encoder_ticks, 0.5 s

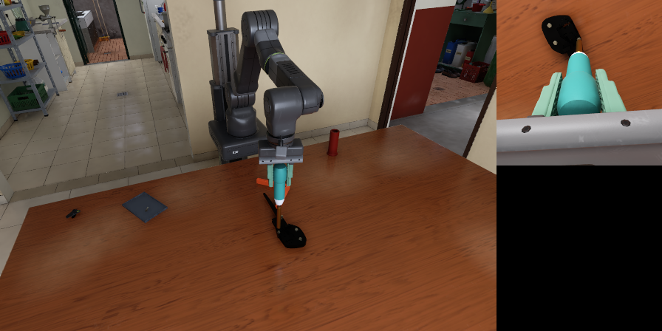R joints 3 50 49 0 80 16, 704 -95 217, -1 0 -100, -32 -95 0, 37. Torso joints 420. Base. Camera 1305 -374 703, -80 25 -55, 33 94 -4
2079,2622,2607,2050,2963,2229,37,420,0,0,2048

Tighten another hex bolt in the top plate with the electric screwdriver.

2053,2670,2506,2051,3018,2298,1,420,0,0,2048
